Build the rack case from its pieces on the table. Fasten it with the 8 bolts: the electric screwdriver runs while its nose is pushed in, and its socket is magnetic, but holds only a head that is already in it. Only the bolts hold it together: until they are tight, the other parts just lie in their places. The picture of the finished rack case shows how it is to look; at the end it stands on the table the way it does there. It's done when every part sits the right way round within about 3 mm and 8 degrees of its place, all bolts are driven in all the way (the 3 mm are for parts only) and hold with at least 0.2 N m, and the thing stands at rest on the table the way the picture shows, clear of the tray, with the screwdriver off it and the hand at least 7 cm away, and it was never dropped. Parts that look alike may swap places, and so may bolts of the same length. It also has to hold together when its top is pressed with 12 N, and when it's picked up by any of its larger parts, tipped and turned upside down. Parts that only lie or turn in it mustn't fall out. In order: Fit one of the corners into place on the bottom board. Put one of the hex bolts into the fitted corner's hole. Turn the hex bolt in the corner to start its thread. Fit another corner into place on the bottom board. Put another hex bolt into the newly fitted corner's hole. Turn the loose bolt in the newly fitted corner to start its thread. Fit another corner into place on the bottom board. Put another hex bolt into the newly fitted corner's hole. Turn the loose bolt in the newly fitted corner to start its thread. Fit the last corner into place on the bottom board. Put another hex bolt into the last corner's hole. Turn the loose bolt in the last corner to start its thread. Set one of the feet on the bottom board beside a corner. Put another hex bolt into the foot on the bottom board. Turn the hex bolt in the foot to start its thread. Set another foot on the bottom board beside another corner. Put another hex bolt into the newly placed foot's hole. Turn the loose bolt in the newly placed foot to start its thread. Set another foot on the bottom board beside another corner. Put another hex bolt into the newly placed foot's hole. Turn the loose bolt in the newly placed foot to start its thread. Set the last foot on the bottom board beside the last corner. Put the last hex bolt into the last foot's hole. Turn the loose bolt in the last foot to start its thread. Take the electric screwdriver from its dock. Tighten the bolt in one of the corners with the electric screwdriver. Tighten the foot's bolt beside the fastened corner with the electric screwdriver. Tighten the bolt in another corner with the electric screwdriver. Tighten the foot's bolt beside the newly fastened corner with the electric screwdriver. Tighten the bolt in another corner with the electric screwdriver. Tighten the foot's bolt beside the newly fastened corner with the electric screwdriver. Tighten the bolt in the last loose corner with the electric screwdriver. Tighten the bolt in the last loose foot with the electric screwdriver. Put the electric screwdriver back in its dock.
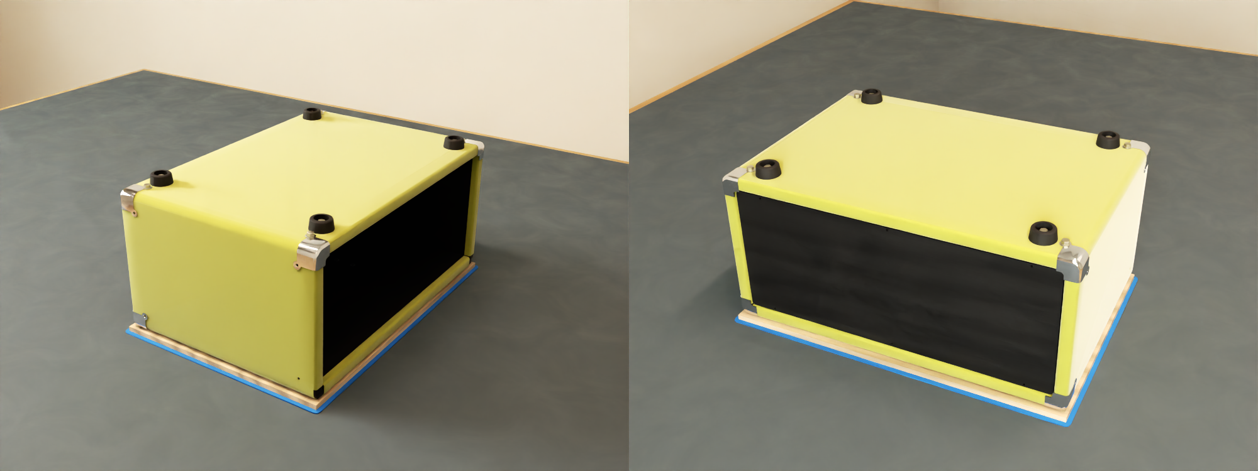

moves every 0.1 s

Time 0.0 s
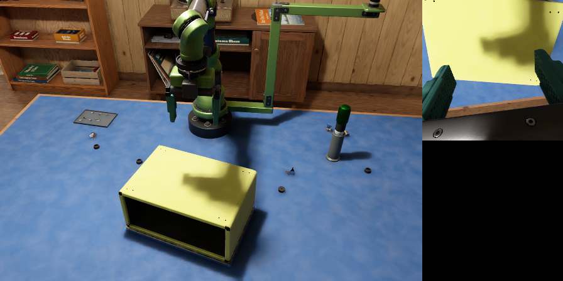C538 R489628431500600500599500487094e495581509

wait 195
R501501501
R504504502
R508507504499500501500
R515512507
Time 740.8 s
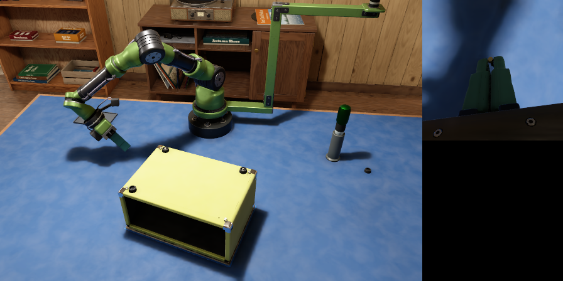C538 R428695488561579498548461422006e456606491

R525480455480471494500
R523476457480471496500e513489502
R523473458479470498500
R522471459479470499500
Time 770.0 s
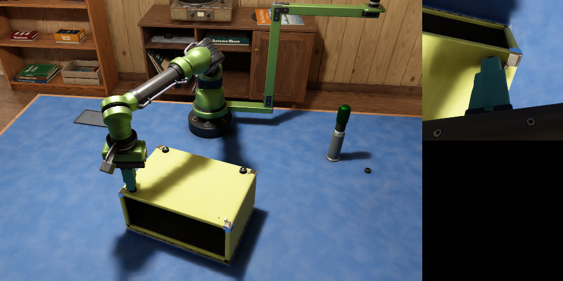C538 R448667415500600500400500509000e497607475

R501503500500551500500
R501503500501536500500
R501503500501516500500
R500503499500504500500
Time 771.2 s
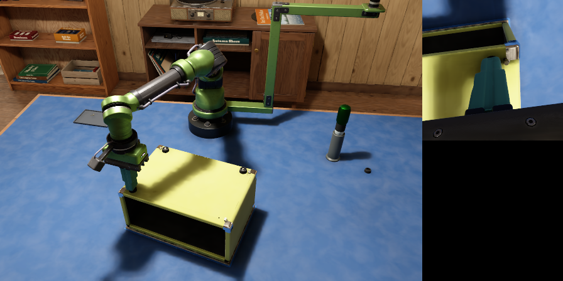C538 R449667415499600499403499525000e498607475

R501503501501448500500
R501503501500449500500
R500502500500449500500
R499502500500448500500
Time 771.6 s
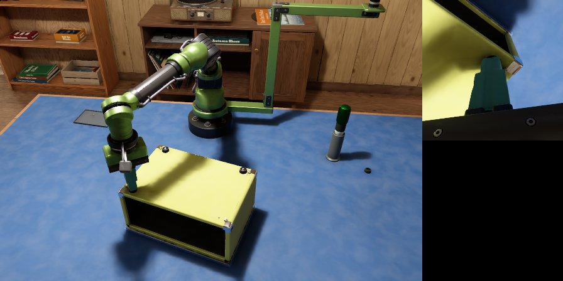C538 R449667415499600500413499451000e494604478

R499502501500448500500
R499502501500449500500
R499502500500449500500e493498502
R499502500500448500500
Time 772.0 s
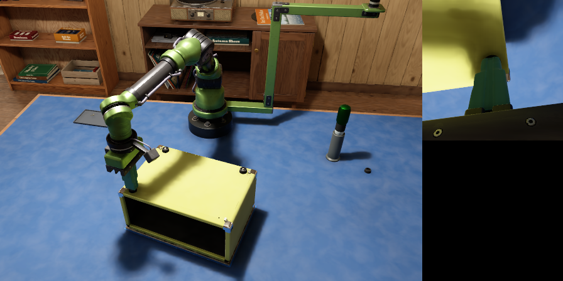C538 R448667415500600499472499404000e490601480

R500503501500448500500
R500502501500449501500
R500502501501449501500
R499502500501448500500
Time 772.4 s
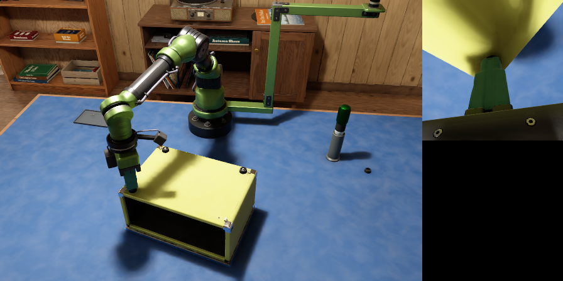C538 R448667414500600499538499407000e486600482

R499503499500448500500
R499503499500449500500
R500503500500449500500
R500502500500449501500
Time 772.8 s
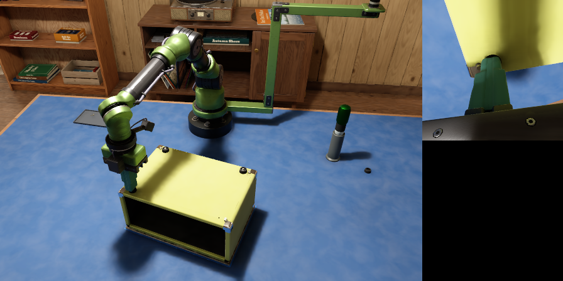C538 R448667414501600500595499469000e482600483

R500502500500448501500
R500502500500448500500
R501502500500449500500
R502502500500449500500
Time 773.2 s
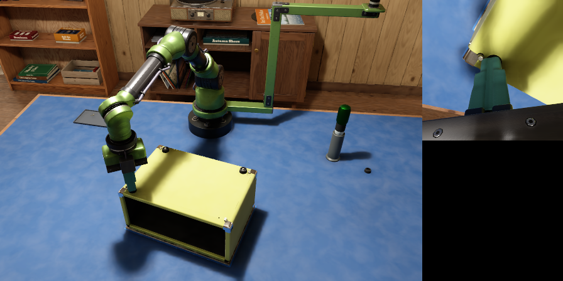C538 R448667414500600500590500543000e479599485

R502502501500448500500
R501502501500448500500
R500502501500449500500
R500502500500449500500
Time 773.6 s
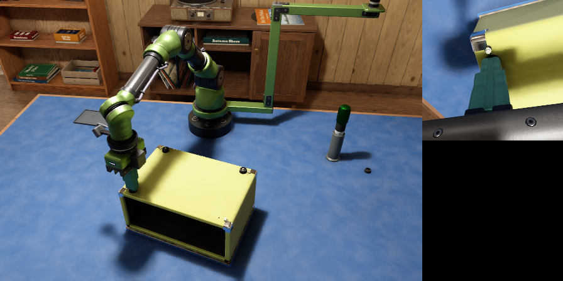C538 R449667414500600500535500594000e475599487

R500502500500448500500
R500502500500448500500
R500502501500465500500
R499502501500504500500
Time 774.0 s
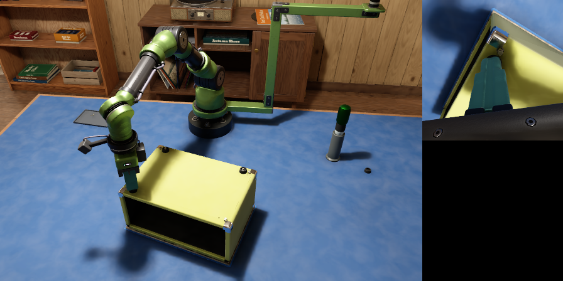C538 R449667414500600500468500595000e473599488

R499502501500536500500
R500502501500549500500
R500502501501552500500
R500502500501552500500
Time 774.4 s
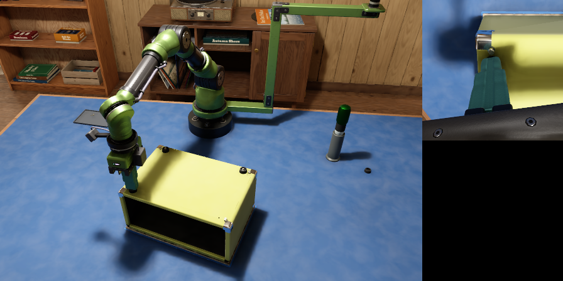C538 R449667414500600500530500595000e475599487

R500502500500552500500
R500502500500552499500
R500502500500552499500
R500502500501552500500
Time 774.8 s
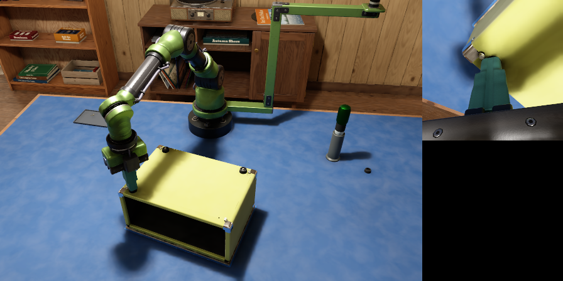C538 R449667414500600500588500547000e478598486

R500502500501552500500
R500502500500552500500
R500502500500552500500
R500502500501552499500
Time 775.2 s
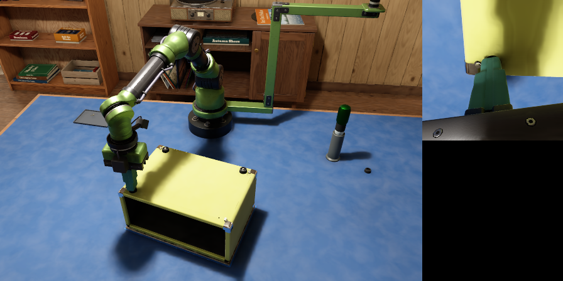C538 R449667414500600500596500473000e482599484

R500502500501551499500
R500502501500551500500
R500502500500552500500e513502495
R500502500500552500500
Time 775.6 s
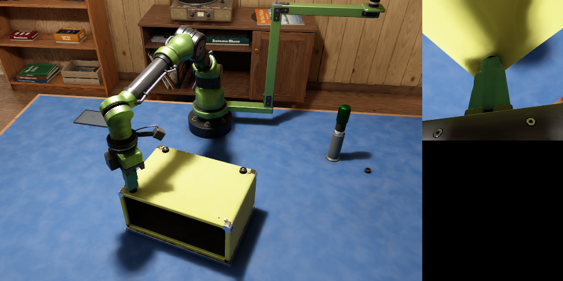C538 R449667414501600500551499414000e486600482

R499502500501552500500
R499502500501552500500
R499502500500552500500
R499502500500552500500
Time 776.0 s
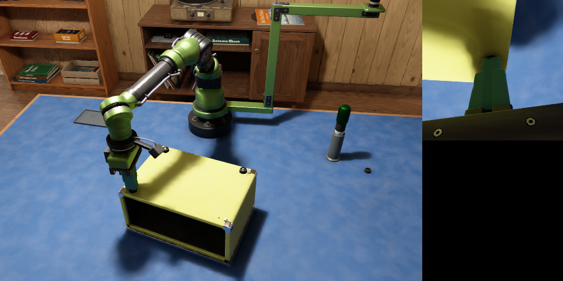C538 R448667414500600500476500403000e490602480

R500502500501552500500
R500502501501552500500
R500502500500551500500
R500502500500552500500
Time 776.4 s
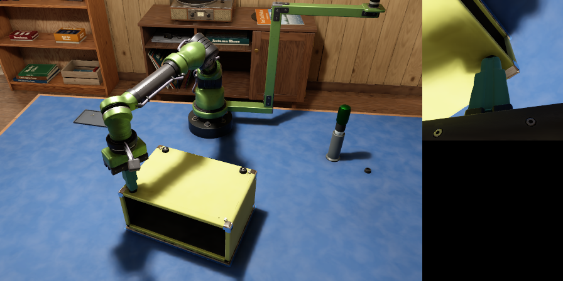C538 R448667415500600500421500439000e493604478

R500502501500552500500
R500502501500552500500
R500502500501552500500
R500502500501552500500
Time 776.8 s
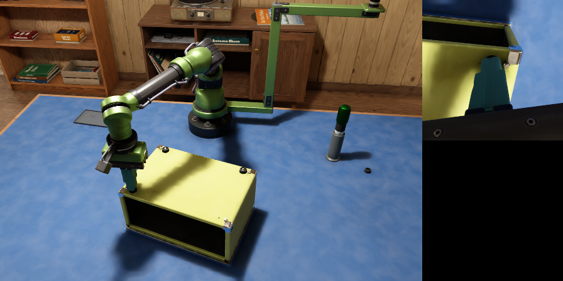C538 R448667415500600500402500521000e497607475

R500502500500544500500
R500502500500524500500
hold
hold
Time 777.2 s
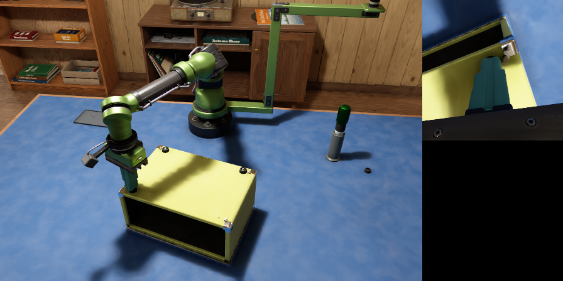C538 R449667415500600500418500557000e499609474

hold
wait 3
R500499500
R500497500500499500500
R500497500500483500500
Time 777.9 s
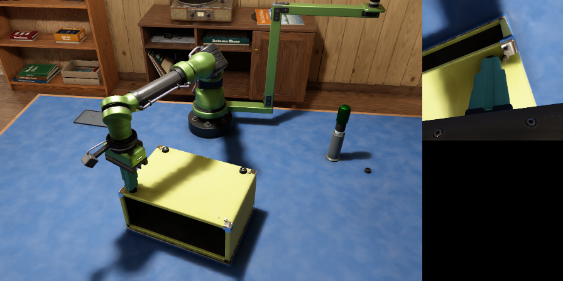C538 R449667415500600500418500557000e499609474

R500498500500463500500
R500499500500452500500e493493505
R500499500500449500500
R500500500500449500500
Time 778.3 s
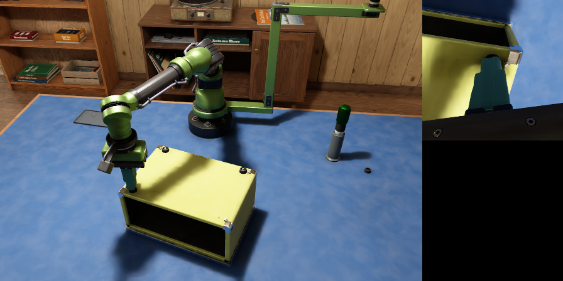C538 R449667415500600500400500495000e496606476

R500500500499449501500
R500500500499449500500
R500500500500450500500
R500500500500450500500
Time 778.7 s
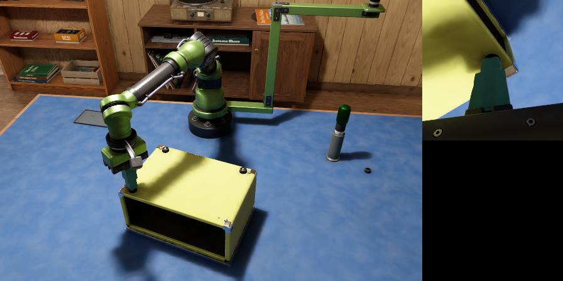C538 R448667415500600500431500427000e492603479

R500500500500449500500
R499499500500449500500
R500499500500449500500
R501500500500449500500
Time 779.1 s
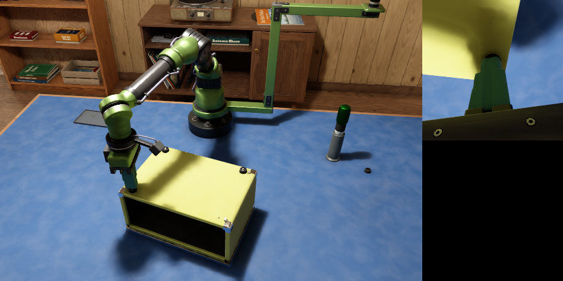C538 R448666414500600500492500400000e488601481

R501500500499449500500
R500500500499449500500
R500500500500449501500
R500500500500450501500
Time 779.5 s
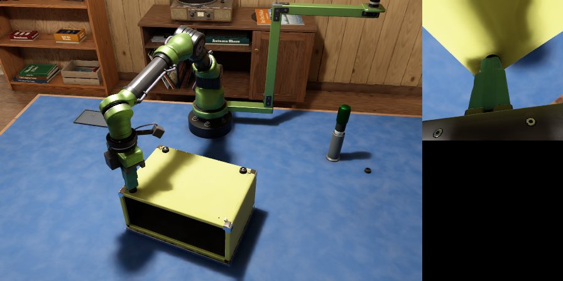C538 R449666414500600500571500429000e484599483

R500500500500450500500
R500501500500449500500
R500500500500449500500
R500500500500449500500
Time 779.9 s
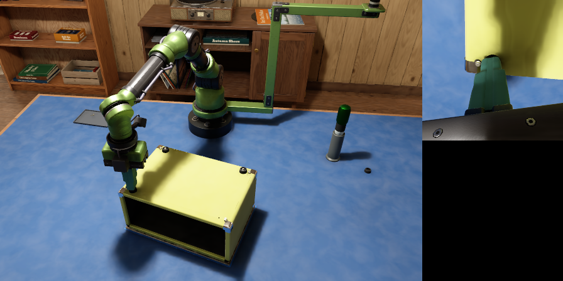C538 R449667414500600500600500498000e480599485

R499500500500449500500
R499500500500449500500
R500501500500449500500
R501501500499449500500
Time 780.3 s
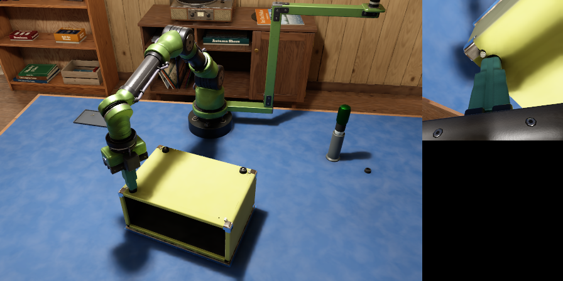C538 R449667414500600501573499568000e477599486

R500500501499449500500
R500499500500449501500
R500500500500449501500
R500501500500450500500
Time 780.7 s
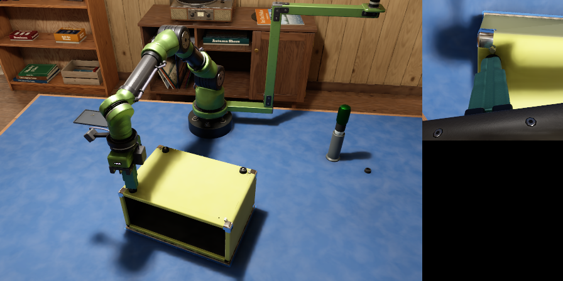C538 R449667414499600500506500600000e474599487

R500500500500451500500
R500501500500466500500
R500502500500486500500
R500503500
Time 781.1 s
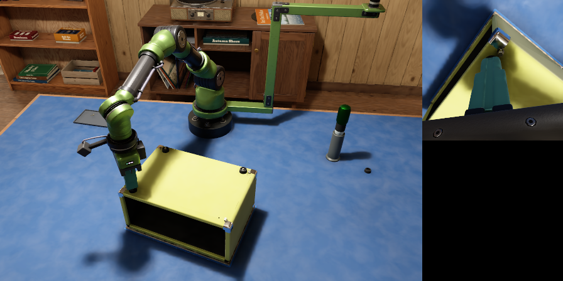C538 R449667415500600500457499590000e472599488

R500502500500502500500
R500502500500518500500
R500502500500538500500
R500502500500549500500
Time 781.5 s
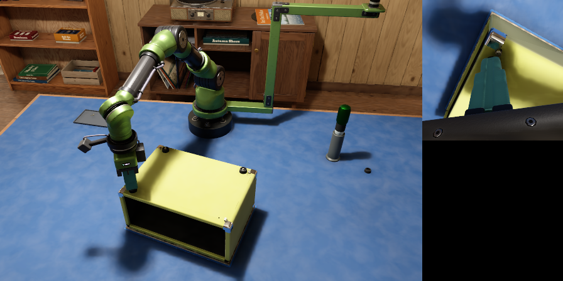C538 R449667414499600500483500599000e473599488

R500502501500551499500
R500502501500551499500
R500502500501552500500
R500502500501552500500e512501495
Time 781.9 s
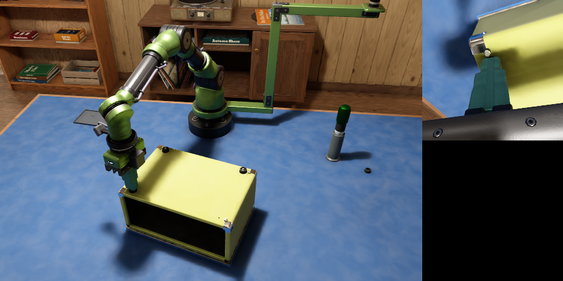C538 R449667414500600500556500583000e476599487

R500502500500552500500
R500502500500552500500
R500502500501552500500
R500502500501552500500
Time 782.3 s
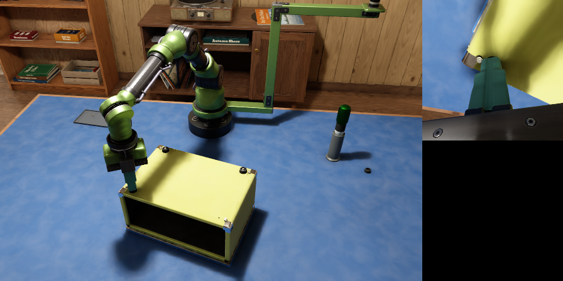C538 R449667414500600500595500530000e480599485

R500501499500552500500
R500502499500552500500
R500502500500552499500
R500502500500552499500
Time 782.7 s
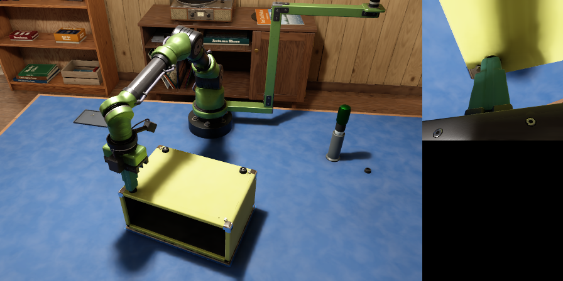C538 R448667414500600500584500446000e483599483

R500502500500551500500
R500502500501551500500
R500502501501552500500
R500502500500552500500
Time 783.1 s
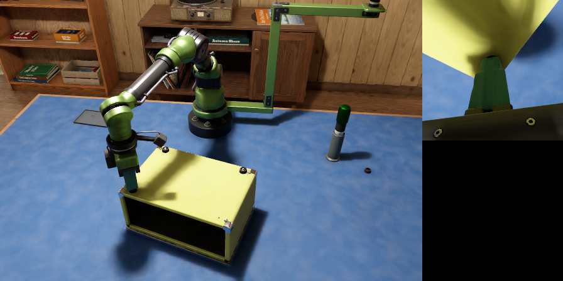C538 R448667414500600500524500403000e487601481

R500502500500552500500
R500502500500552500500
R500501500500552500500
R500501500500551500500
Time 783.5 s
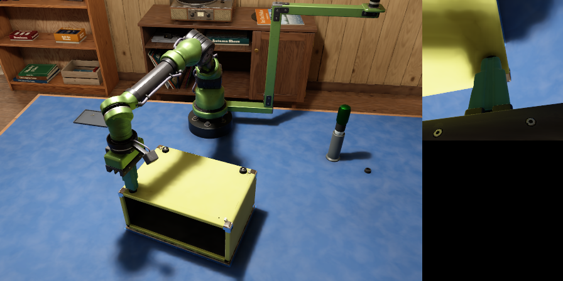C538 R448667414500600500449500414000e491602479

R500501500500551499500
R500501501500552499500
R500501500501551500500e512509492
R500501500501551500500
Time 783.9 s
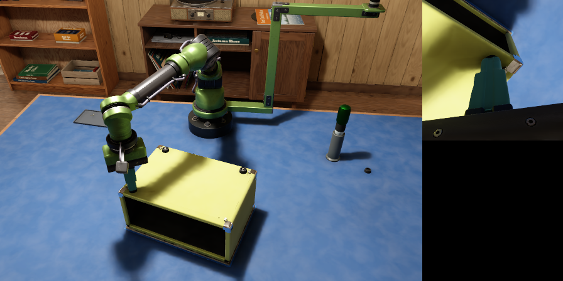C538 R448667415500600500404500473000e495605477

R500502500500551500500
R500502500500551500500
R500502500500550500500
R500502500500534500500
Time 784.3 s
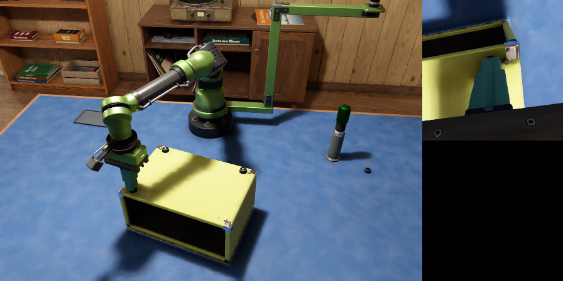C538 R449667415500600500412500547000e499609474

hold
R500502500501502500500
hold
hold
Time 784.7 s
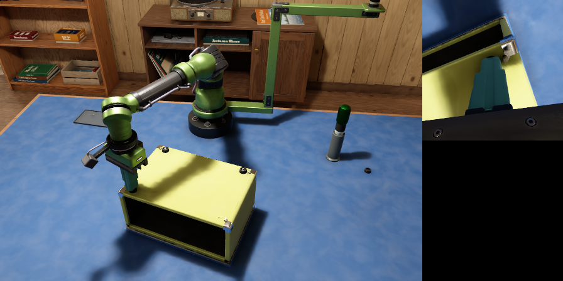C538 R449667415500600500418500558000e499610473

hold
hold
hold
hold
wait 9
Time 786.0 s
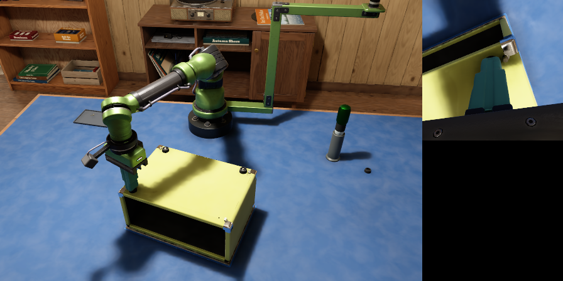C538 R449668415500600500418500558000e499610473

hold
hold
hold
hold
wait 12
